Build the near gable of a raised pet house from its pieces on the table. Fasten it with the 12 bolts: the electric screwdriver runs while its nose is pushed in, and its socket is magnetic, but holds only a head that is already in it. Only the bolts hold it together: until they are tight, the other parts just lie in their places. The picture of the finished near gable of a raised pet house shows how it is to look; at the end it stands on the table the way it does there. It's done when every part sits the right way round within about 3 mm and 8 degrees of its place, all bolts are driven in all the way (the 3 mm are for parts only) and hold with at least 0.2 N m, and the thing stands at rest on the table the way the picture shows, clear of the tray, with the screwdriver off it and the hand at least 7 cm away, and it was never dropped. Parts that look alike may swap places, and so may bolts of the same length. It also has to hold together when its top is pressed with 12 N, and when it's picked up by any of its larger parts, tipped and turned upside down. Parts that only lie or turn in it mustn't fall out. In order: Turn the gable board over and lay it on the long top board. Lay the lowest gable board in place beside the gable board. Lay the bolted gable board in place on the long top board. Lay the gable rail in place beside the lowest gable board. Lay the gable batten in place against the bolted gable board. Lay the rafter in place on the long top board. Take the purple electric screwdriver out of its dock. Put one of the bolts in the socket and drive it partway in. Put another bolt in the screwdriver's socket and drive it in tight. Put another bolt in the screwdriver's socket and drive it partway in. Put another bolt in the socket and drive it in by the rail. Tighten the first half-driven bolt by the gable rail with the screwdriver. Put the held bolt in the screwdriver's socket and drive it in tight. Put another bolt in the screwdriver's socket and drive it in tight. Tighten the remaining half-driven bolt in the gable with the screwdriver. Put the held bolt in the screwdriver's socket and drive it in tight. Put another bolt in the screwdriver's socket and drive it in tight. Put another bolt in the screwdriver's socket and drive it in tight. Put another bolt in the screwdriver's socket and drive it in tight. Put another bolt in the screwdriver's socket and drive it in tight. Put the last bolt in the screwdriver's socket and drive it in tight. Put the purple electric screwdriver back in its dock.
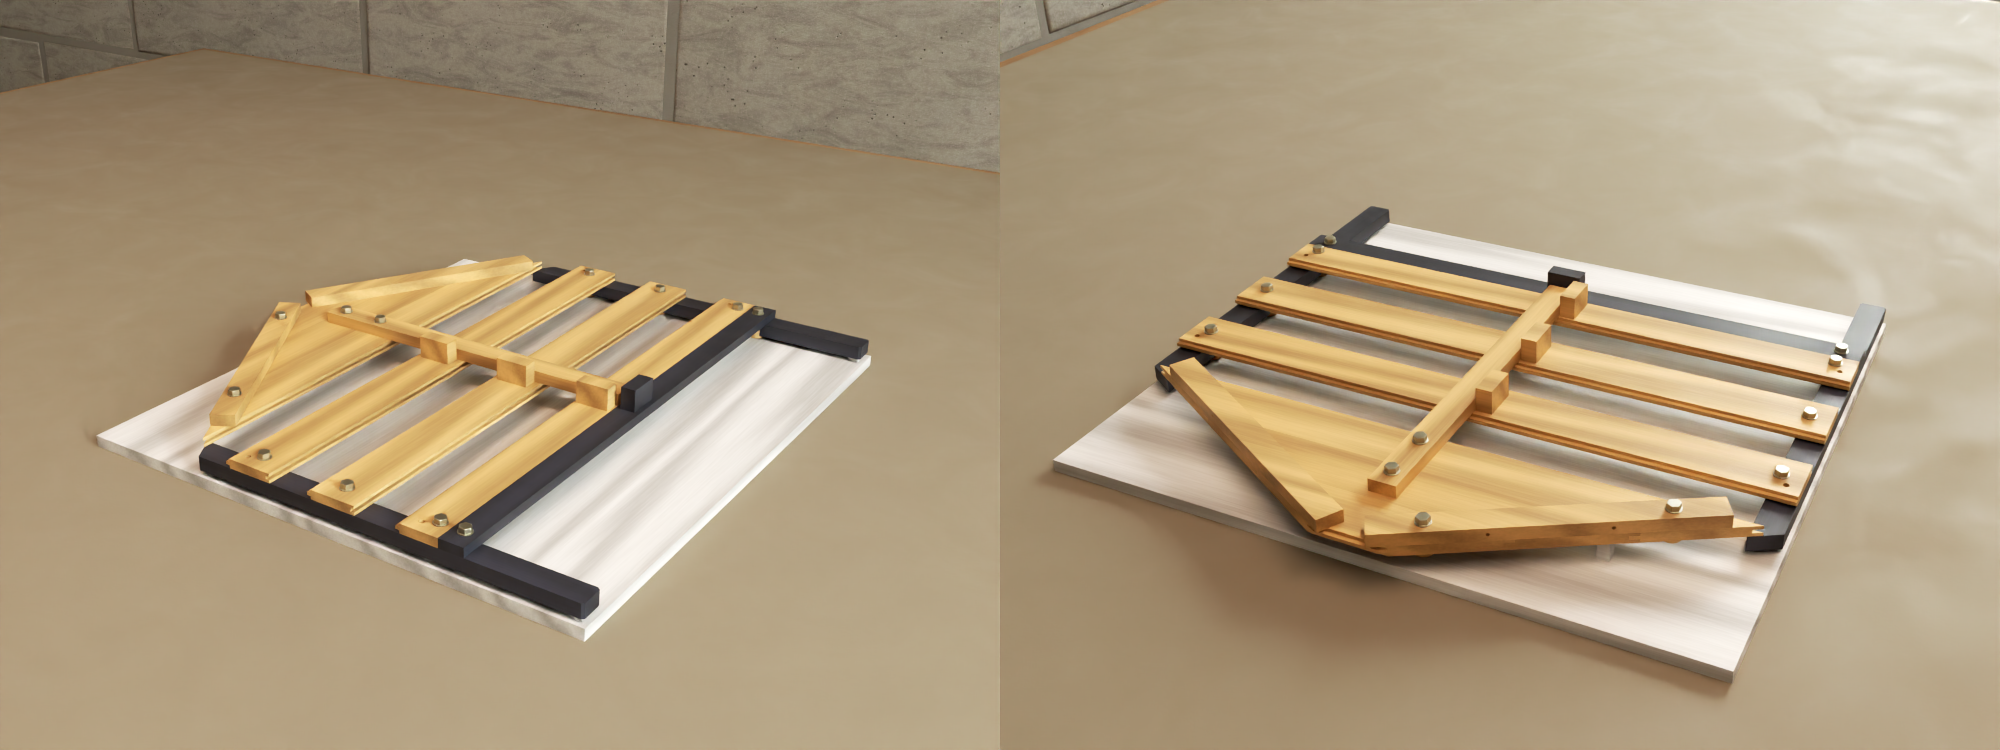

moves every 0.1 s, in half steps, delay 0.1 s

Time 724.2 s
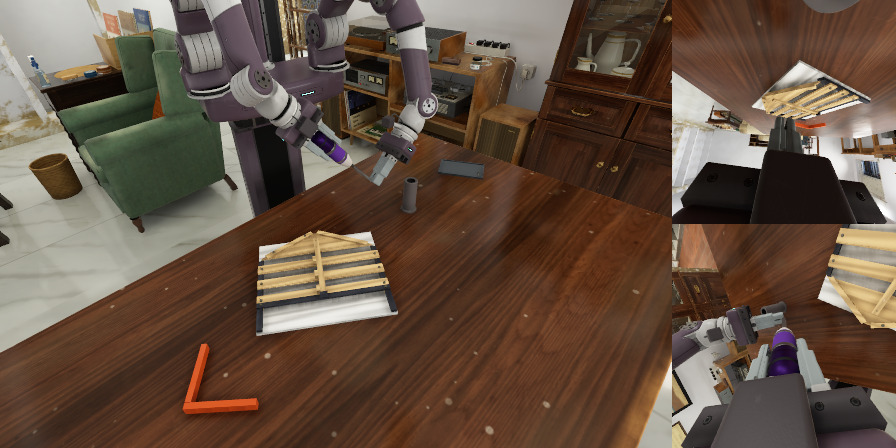C539 R493596440561575527439566455035e434499461 L518628453444571456554492417002e531525502

R503500508
R503498508
R504498505
R504496505
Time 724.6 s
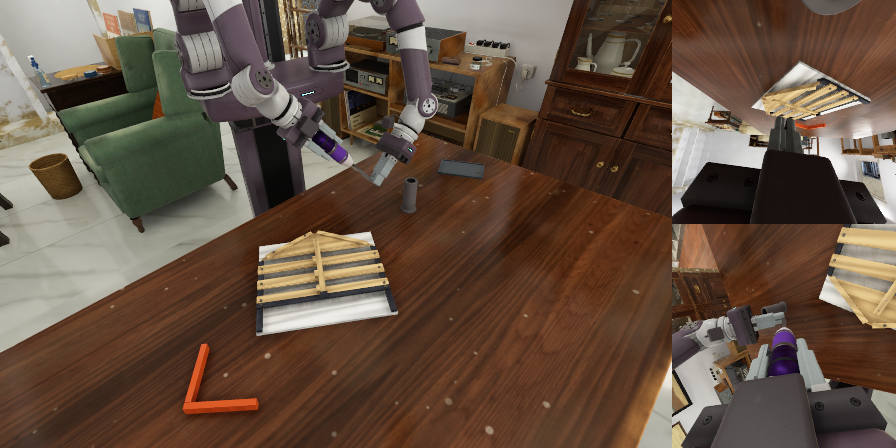C539 R494596441561575527439565455035e434498462 L519628453444571457555492417002e531525502

hold
R503498508
R505502506
R505504506
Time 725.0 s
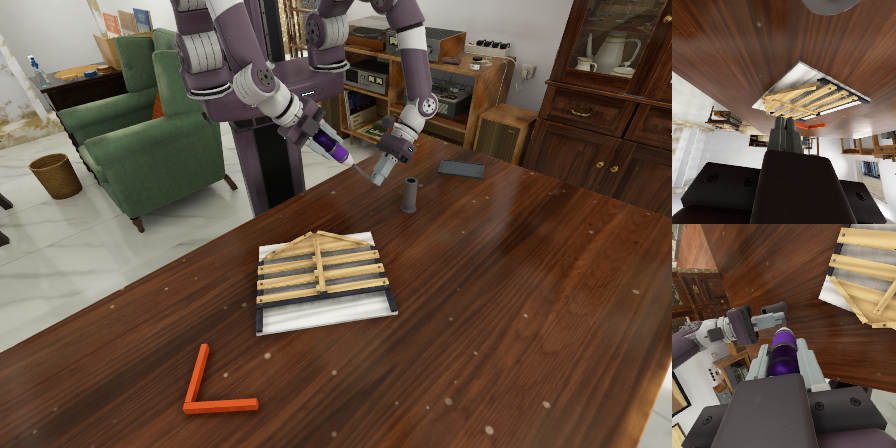C539 R494596441560575526439565455035e435498462 L519628453444571457555492417002e531525502

R503506508
R503506508
R502506506
R501502504
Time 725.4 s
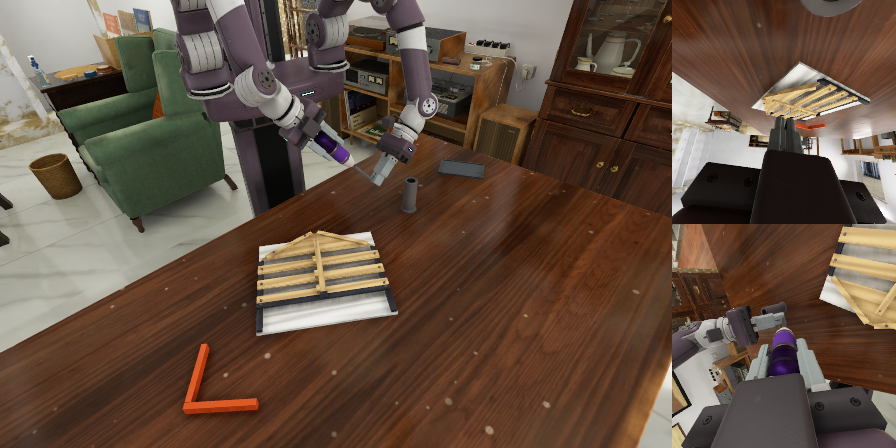C539 R495597441561575526439565455035e435499462 L519629454445571457555492417002e531525502

R498496501
R497494500
hold
hold
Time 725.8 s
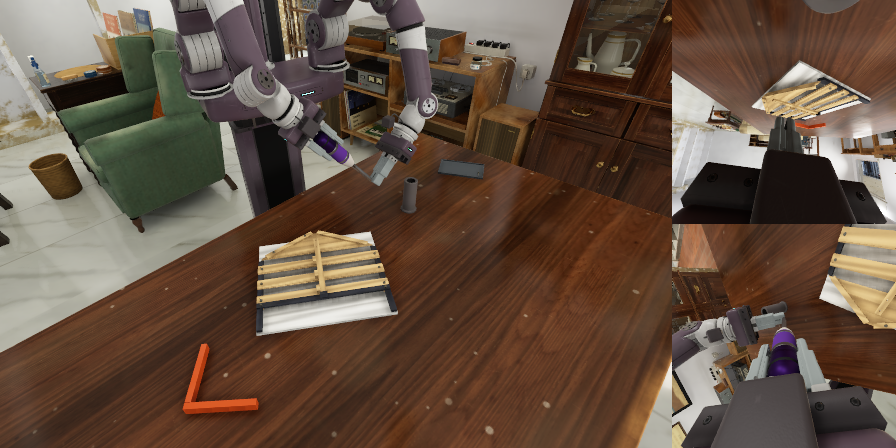C539 R494596441561575527439565455035e435499462 L518628453444571456554492417002e531525502

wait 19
L496498501500500500514
L496498501500500500512
hold
L498498501
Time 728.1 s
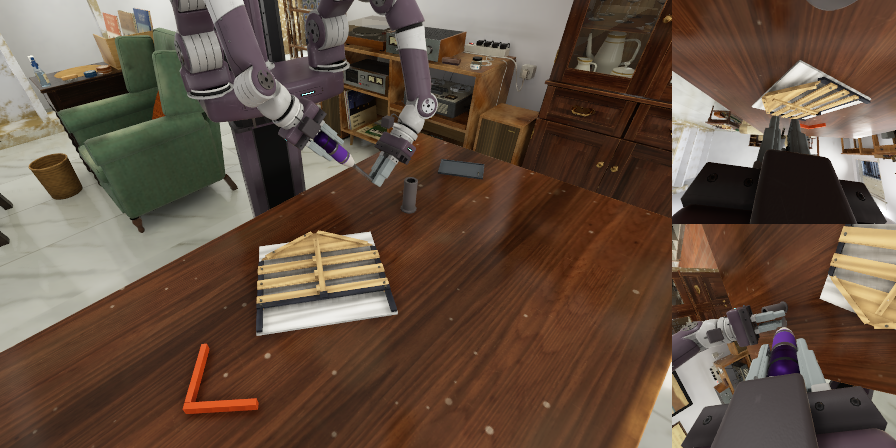C539 R494596441561575527439566455035e435499462 L518628453444571457554492417014e531525502

hold
hold
R492490499500500500500 L504500505500500497500
R480476493 L517506509504500492500
R473470488498500501500 L528512511503502488500
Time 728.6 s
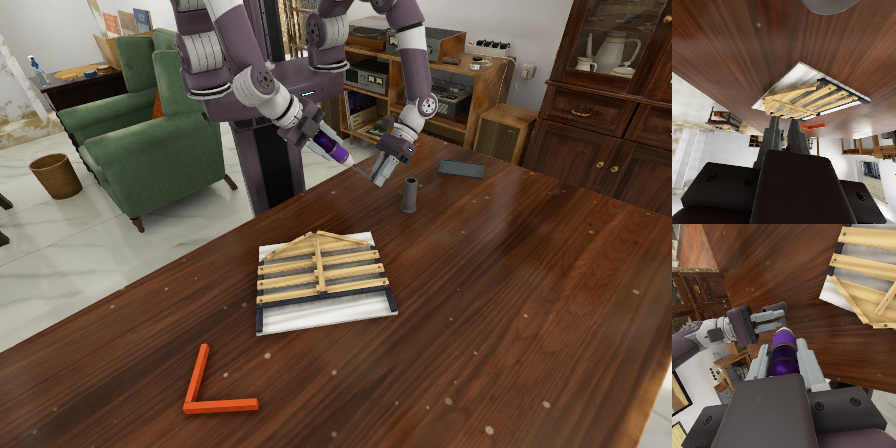C539 R493595440561575527439565455035e434498462 L520629454446573457554491416014e531525502

R475482487493500508500 L534512505497508482500
R480502487488500514500 L543512497490516477500
R480518487483500518500 L562516493483526471500
R479528486481498522500 L580520492477534463500
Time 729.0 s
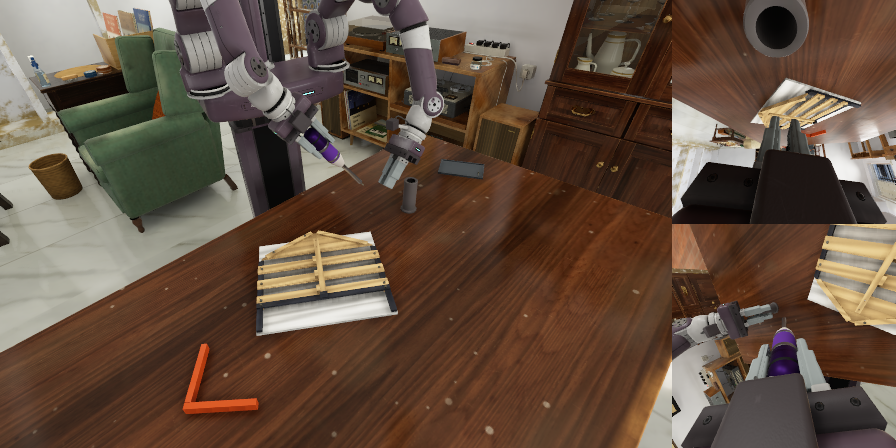C539 R488595437553582520433556450034e432495464 L530632453453578458541477412014e534527503

R482532486481498525500 L589520498476538458500
R482528486481496527500 L595516503477540457500
R482526489482494526500 L597516509480542457500
R482526489485494526500 L593516517483544458500
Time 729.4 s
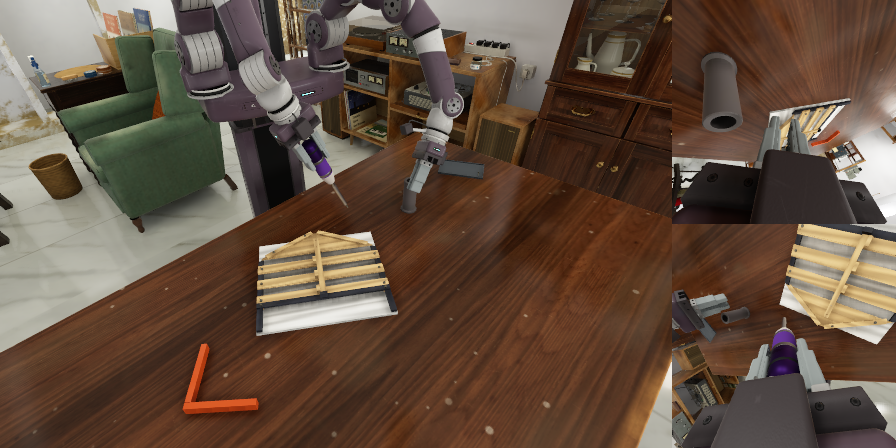C539 R484602434535593510426534442035e436495465 L550637453465583457504455411014e540533506

R482528486485494526500 L592518525487546457500
R481528485485492526500 L590516529489546458500
R480528487486490528500 L588514536491548459500
R483524488488492524500 L581512544494550462500
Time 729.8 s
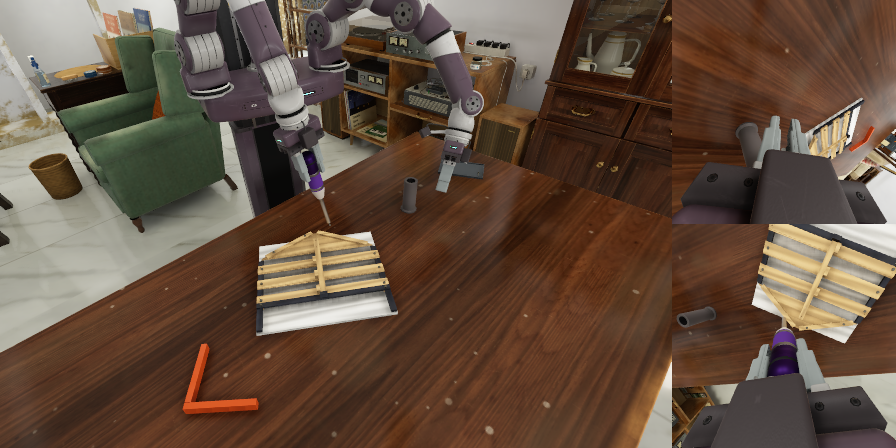C539 R480609431514599502425512435034e442498464 L570641459475588459460453422014e546538510

R487516492492494516500 L579510551495550464500
R490506497496496511500 L576512558498550464500
R493500500498498507500 L573512563499552466500
R494500499498498504500 L571510567500554467500
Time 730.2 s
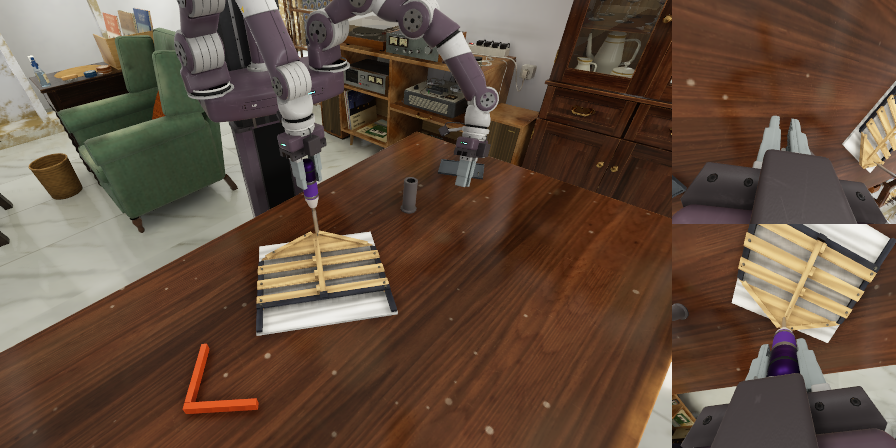C539 R479612430504600498426502432035e445500464 L587643470484592464423466446014e552543516

R494500499 L567508572503554470500
L561510577505556471500
L553510580505556474500
L547510585507556477500
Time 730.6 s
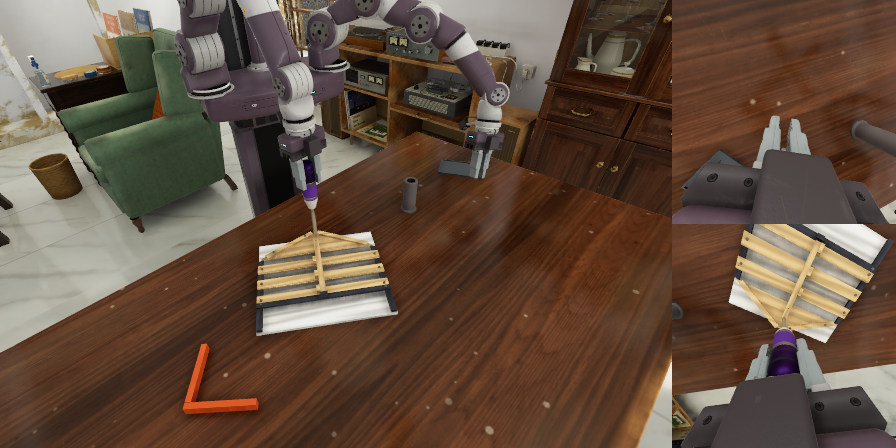C539 R478612429504600498427501432035e446501464 L601646486490595471403485482014e557547523

L541510590509556478500
L536512591508556481500
L526520591508556484500
L520528575506548488500
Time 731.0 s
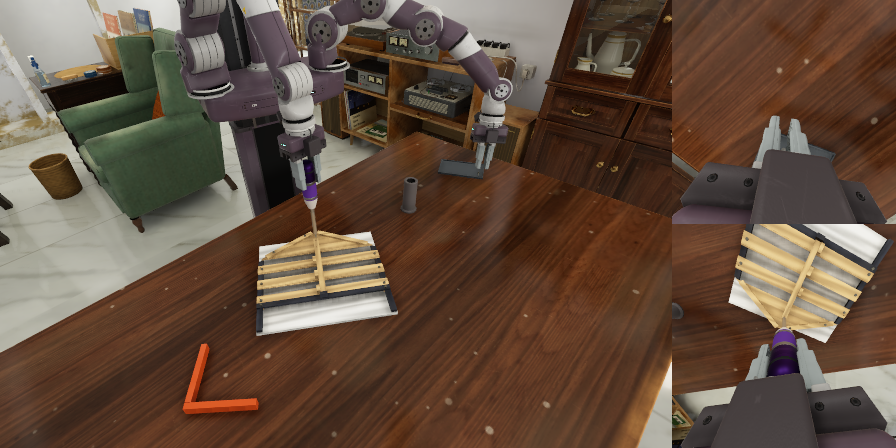C539 R478612430504600498427501432035e446501464 L610649505494598480403498523014e560551531

L508534547505528494500
L500530520503510498500
L496518505502504499500
L497508502
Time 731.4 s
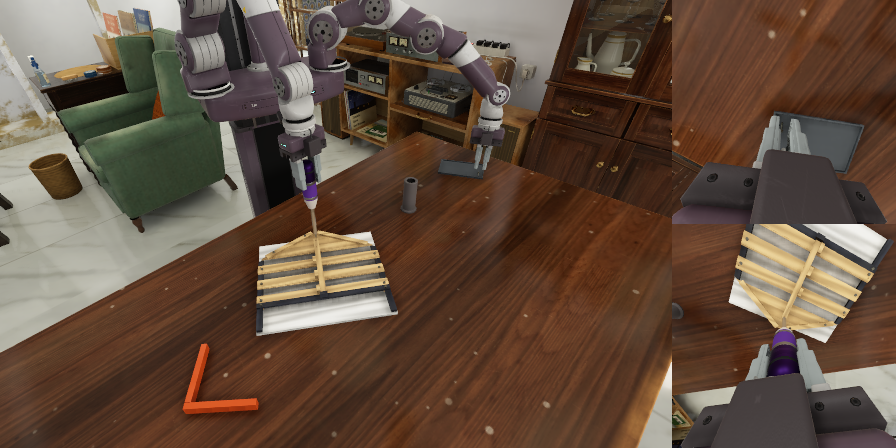C539 R478612429504600498427501432035e446501464 L611656511493598483407500536014e561557534

L498502501
R497496502
L496498501
hold
